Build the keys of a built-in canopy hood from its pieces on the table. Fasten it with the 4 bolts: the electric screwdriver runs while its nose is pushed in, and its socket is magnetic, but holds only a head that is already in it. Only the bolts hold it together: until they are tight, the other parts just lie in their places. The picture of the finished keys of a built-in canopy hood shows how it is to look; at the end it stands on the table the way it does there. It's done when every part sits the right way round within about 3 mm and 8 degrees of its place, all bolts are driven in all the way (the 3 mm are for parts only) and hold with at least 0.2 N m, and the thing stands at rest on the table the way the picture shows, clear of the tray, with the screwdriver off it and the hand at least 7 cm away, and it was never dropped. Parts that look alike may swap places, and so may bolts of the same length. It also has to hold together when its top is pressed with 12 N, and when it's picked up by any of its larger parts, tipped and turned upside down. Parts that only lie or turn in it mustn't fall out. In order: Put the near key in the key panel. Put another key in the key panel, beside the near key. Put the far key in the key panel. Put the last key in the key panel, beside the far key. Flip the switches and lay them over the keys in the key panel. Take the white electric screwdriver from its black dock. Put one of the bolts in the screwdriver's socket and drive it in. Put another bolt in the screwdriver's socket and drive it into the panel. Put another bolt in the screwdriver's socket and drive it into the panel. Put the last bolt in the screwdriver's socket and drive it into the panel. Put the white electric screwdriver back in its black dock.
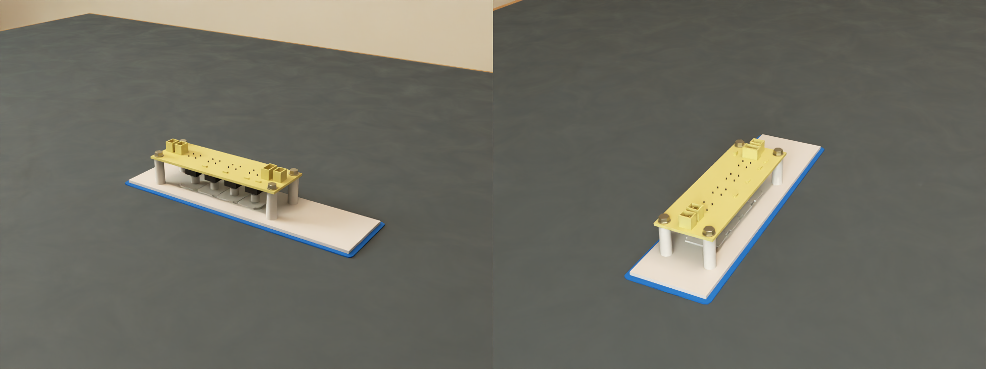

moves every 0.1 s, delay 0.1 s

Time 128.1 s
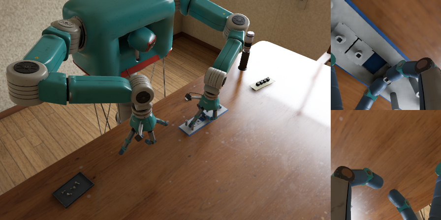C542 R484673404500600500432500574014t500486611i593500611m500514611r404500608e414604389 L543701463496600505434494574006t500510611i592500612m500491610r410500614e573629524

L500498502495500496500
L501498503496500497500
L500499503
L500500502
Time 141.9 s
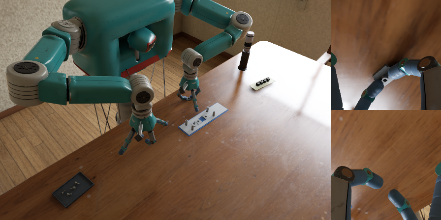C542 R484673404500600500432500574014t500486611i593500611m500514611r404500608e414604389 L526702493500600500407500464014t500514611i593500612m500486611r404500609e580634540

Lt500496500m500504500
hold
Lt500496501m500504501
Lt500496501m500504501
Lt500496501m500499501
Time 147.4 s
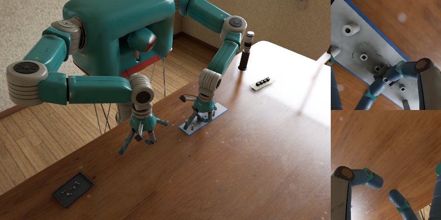C542 R484673404500600500432500574014t500486611i593500611m500514611r404500608e414604389 L538700458494600507433491574006t500509611i589500614m500490610r410500614e570630519

L504497504t500498499
hold
hold
hold
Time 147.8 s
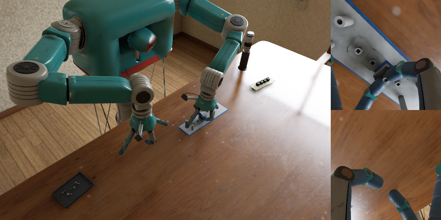C542 R484673404500600500432500574014t500486611i593500611m500514611r404500608e414604389 L539699459494600507434491574005t500509611i589500614m500490611r410500614e571629521

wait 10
L499499501
L499499502
L499500502
L499501501
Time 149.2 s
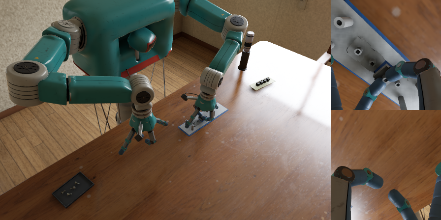C542 R484673404500600500432500574014t500486611i593500611m500514611r404500608e414604389 L539699460494600507434491574005t500509611i589500614m500490611r410500614e571629521

L499502501
hold
L499500501
L499499500
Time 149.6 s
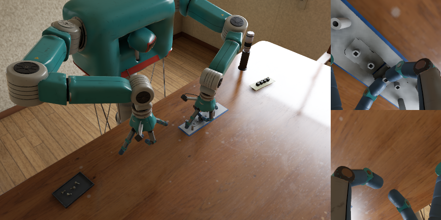C542 R484673404500600500432500574014t500486611i593500611m500514611r404500608e414604389 L539700460494600507434491574005t500509611i589500614m500490611r410500614e571630521

L499499500
L500499501
L500500501
L500500501
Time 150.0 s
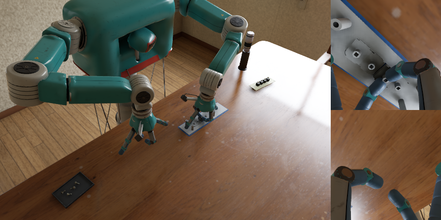C542 R484673404500600500432500574014t500486611i593500611m500514611r404500608e414604389 L539701460494600507434491574005t500509611i589500614m500490611r410500614e571630521

L500500500
hold
L500500499
L501499499499500499500
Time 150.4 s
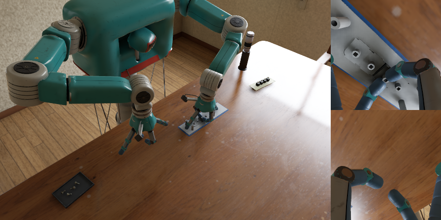C542 R484673404500600500432500574014t500486611i593500611m500514611r404500608e414604389 L539701460494600507434491574005t500509611i589500614m500490611r410500614e571630521

L500499500498500498500t500499500
L500499501496500496500
L499500501495500496500
L498500501496500497500
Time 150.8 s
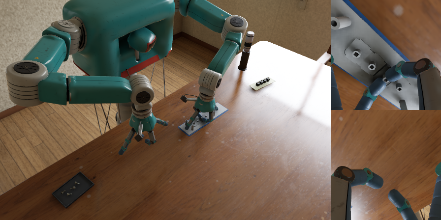C542 R484673404500600500432500574014t500486611i593500611m500514611r404500608e414604389 L539701459497600504433495574005t500509611i590500614m500490611r410500614e571630521

L498500502497499498500
L499499501
L499499501500500500500t500499499
hold
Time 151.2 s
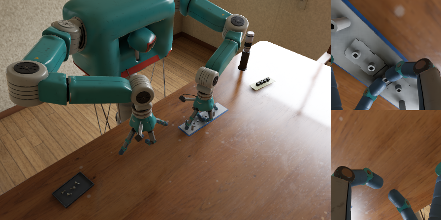C542 R484673404500600500432500574014t500486611i593500611m500514611r404500608e414604389 L539702459500600499433501574005t500509611i590500614m500490611r410500613e572630522

hold
Lm500501499
Lt500499500m500501500r501500500
Lt500501500m500499500r500500501
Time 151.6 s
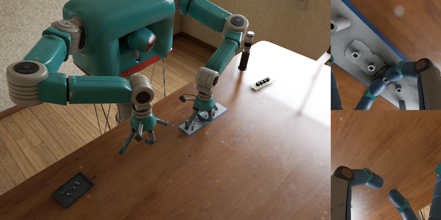C542 R484673404500600500432500574014t500486611i593500611m500514611r404500608e414604389 L539702459500600499433501574005t500509611i590500614m500490611r410500613e572630522

Lt500503500m500497500
Lt500504500m500496500r501500501
Lr500500501
Lm500499500
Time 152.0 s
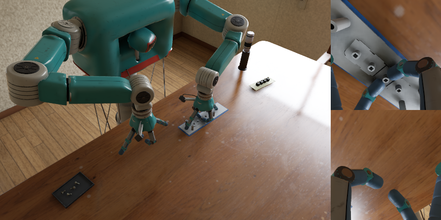C542 R484673404500600500432500574014t500486611i593500611m500514611r404500608e414604389 L539702459500600499433501574011t500512611i590500614m500487611r409500613e572630522

hold
Lr503500502
L500496501r504500502
L500492500
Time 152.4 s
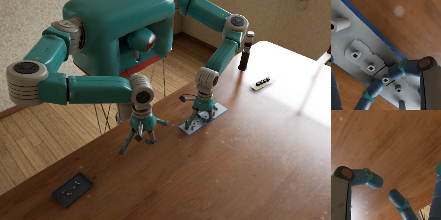C542 R484673404500600500432500574014t500486611i593500611m500514611r404500608e414604389 L539702460500600500433500574013t500513611i590500614m500487611r410500614e572630522

L499485500r498500498
L499479500
L500479500t500501500i503500497r493500495
L500485500i505500496m500499500
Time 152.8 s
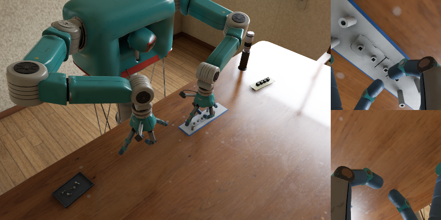C542 R484673404500600500432500574014t500486611i593500611m500514611r404500608e414604389 L539695459500600499433501574013t500513611i589500614m500487611r414500617e573627522

L499492501i506500496
Lr497500497
L500497501i502500498r497500497
L500498500r495500495
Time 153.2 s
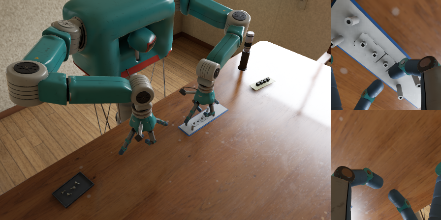C542 R484673404500600500432500574014t500486611i593500611m500514611r404500608e414604389 L539693460500600499433500574015t500514611i595500610m500486611r409500613e573625522

Li503500498r493500494
Li502500498
Li503500497
Li501500499r498500498
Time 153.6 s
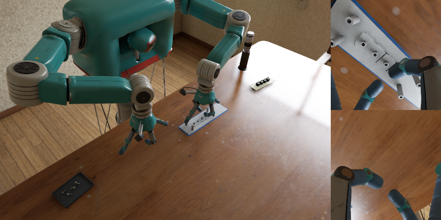C542 R484673404500600500432500574014t500486611i593500611m500514611r404500608e414604389 L539693459500600499433500574015t500514611i595500609m500486611r405500609e573625522

hold
hold
hold
Lr498500498
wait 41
L500497501t500504500m500496500
L503494503500498500500t500512500m500488500
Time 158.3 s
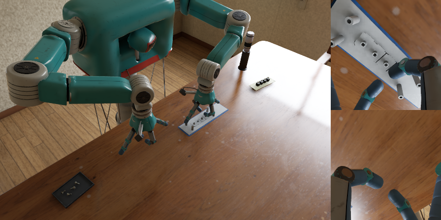C542 R484673404500600500432500574014t500486611i593500611m500514611r404500608e414604389 L539693459500600499433500574015t500514611i596500609m500486611r406500610e573625522

L506489506500495500500t500515501m500485500
L513484511500489500500
L519480516500483500500
L526477521500476500500
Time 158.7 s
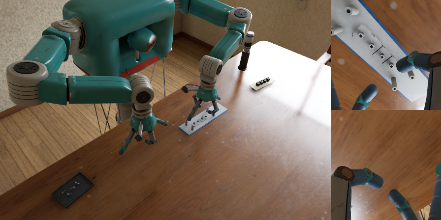C542 R484673404500600500432500574014t500486611i593500611m500514611r404500608e414604389 L542689462500600499427500568041t500528612i596500609m500473611r406500610e575622525

L532477525500471500500t500500499m500499500
L535480528500468500500
L536484529500467500500
L537487530501467500500
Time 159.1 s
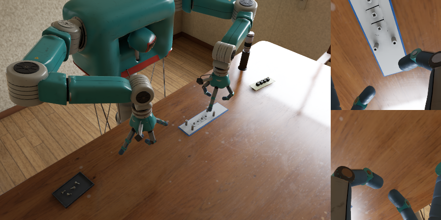C542 R484673404500600500432500574014t500486611i593500611m500514611r404500608e414604389 L555680472500600499406501533045t500529611i596500609m500471611r406500610e583617539

L538489530501467500500
L538491531500467500500
L539492532500467500500
L539494531500466500500
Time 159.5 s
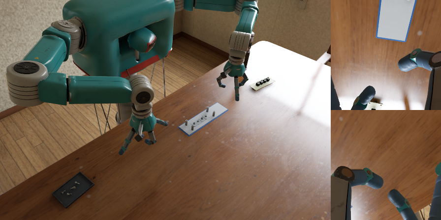C542 R484673404500600500432500574014t500486611i593500611m500514611r404500608e414604389 L571676485500600500401500484045t500529611i596500609m500471611r406500610e587614556

L540497530500466500500e501491533
L540498530500467500500
L540499531500467500500
L539503531501467500500
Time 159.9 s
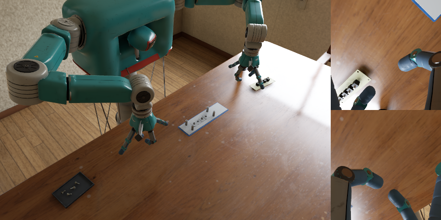C542 R484673403501600500432500574014t500486611i593500611m500514611r404500608e414603389 L589675499500600499421500438045t500529611i596500609m500471611r406500610e587610571

L540505530500467500500
L538509529500470499500
L536512528500473499500
L531516524500479500500
